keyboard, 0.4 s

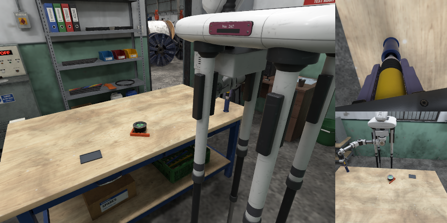R 473 532 1443, -1 100 -1, -65 0 76, 33. Base. Camera 678, -1 42 91, 100 2 0

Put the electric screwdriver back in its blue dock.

> f15 x33
